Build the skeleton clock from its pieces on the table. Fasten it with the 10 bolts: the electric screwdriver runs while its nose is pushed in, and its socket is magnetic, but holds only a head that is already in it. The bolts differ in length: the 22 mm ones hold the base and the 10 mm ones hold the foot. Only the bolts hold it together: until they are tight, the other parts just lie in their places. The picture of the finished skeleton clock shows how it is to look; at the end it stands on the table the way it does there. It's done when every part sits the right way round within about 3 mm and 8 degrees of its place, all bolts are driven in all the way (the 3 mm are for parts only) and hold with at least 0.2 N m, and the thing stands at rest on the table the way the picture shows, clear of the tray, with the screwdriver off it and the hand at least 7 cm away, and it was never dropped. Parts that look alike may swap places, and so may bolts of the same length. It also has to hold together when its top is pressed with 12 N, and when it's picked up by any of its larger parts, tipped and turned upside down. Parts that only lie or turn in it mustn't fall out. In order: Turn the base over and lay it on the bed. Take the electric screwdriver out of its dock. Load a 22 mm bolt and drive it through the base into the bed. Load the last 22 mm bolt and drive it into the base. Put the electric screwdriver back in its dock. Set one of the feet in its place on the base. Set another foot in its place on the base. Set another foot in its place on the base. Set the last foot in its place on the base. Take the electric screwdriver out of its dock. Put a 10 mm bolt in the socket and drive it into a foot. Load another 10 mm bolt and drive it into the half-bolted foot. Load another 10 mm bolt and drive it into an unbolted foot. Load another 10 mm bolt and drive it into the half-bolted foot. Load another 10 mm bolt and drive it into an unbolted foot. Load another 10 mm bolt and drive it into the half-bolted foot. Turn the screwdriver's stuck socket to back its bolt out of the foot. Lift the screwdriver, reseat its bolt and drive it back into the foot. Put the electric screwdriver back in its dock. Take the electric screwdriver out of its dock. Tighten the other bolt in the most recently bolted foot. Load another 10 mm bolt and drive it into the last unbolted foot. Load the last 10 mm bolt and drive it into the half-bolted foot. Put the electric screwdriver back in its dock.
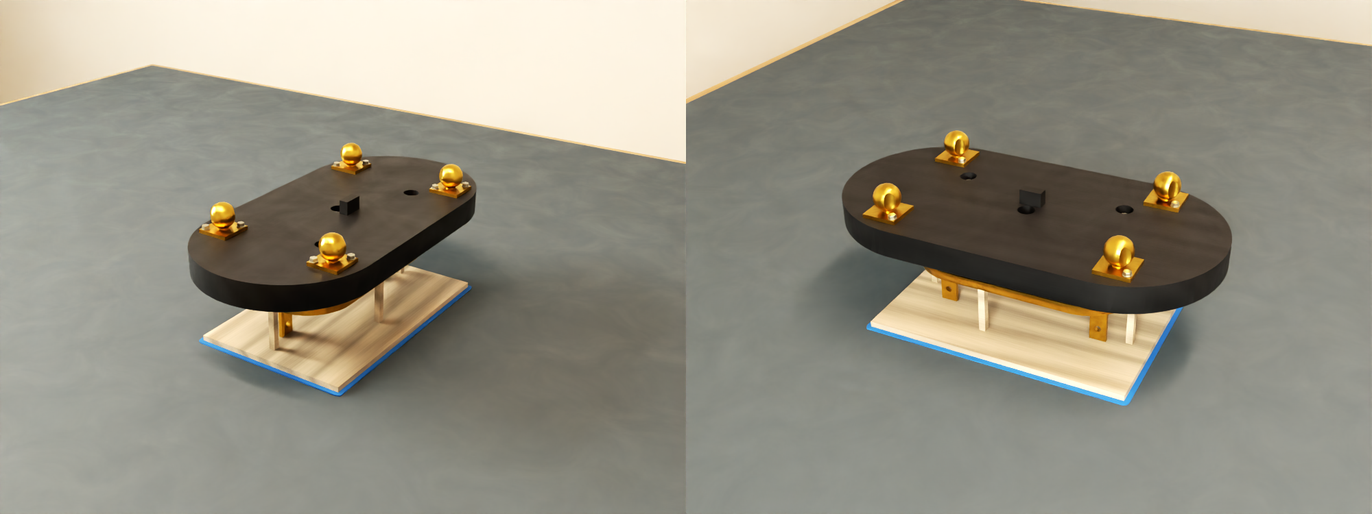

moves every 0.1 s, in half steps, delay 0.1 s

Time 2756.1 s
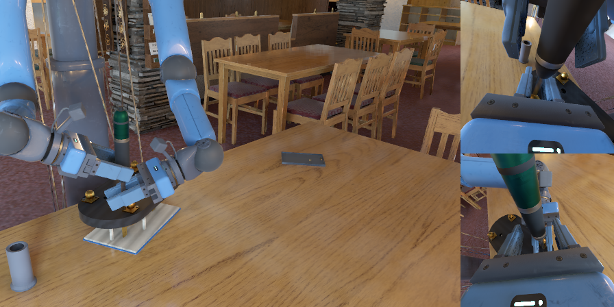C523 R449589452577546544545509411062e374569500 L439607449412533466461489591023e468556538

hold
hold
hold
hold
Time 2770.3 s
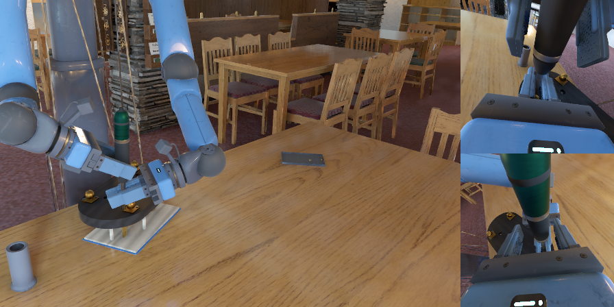C523 R450589453575552542545507411062e374569501 L439606449410526465461489592014e469555536

hold
L502500498500494500500
L503500495500486498500
L503500493500480498500
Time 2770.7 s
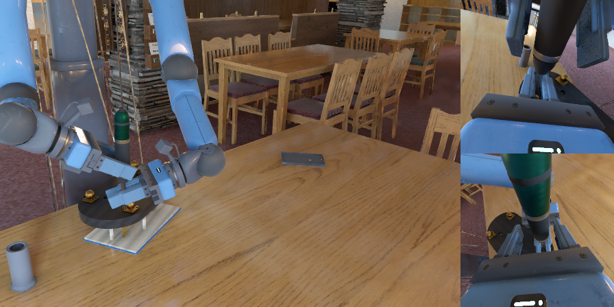C523 R450589453575552542545507411062e374569501 L439606449411526462459489590014e469556537

L505500493500478500500
L505498495500478500500
L505498495500478500500
L505498495500478500500
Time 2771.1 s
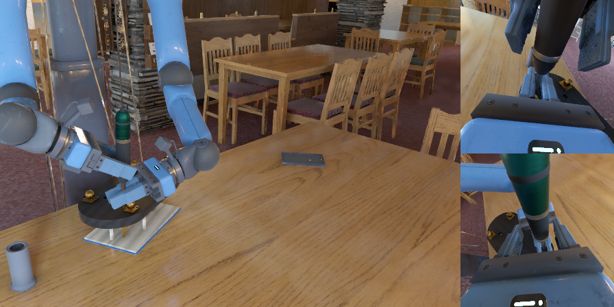C523 R450589453575552542545507411062e374569501 L440606448418526449445489583014e465563547

L505498495500480500500
L506498497500480500500
L506498497500478500500
L506498497500478500500
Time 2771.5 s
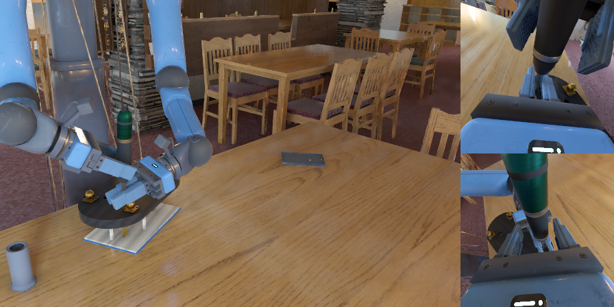C523 R450589453575552542545507411062e374569501 L441606447428526436432489573014e461567556

L506498497502480500500
L506498497502480500500
L508498497500478500500
L508498497500478500500
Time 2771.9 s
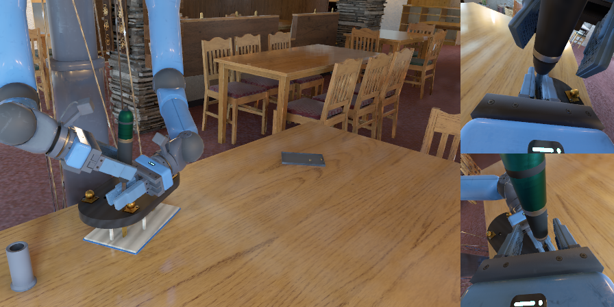C523 R450589453575552542545507411062e374569501 L442606446439526425421488561014e458570563

L508498497502480500500
L506498497502480500500
L508498497500478500500
L506498499500484500500
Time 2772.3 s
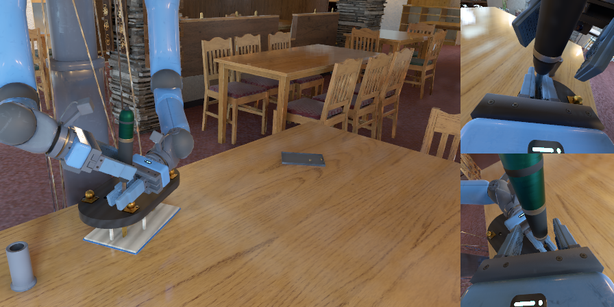C523 R450589453575552542545507411062e374569501 L443606445452527417413488547014e455572569

L504498499500492500500
hold
hold
hold
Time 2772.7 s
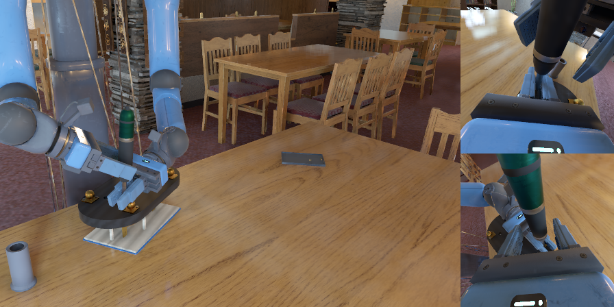C523 R450589453575552542545507411062e374569501 L443606445457527414410488542014e454572572

hold
hold
L502498502502500500514
R500500502498500500500 L502498502502500500509
